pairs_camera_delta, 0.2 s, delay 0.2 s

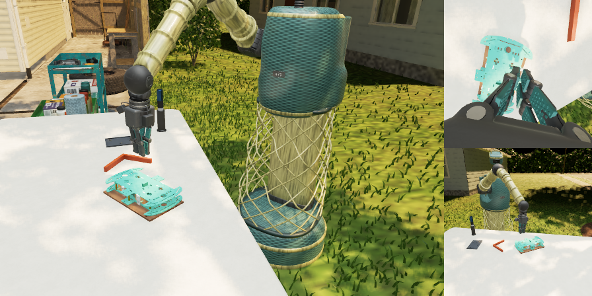R -267 3 1115, -7 90 43, 64 -29 71, 6. Base. Camera 599, 3 -92 -40

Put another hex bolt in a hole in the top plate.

position x=-2 y=+47 z=+22 grip=-6 | base forward=+0 left=+0 turn_left=+0.0
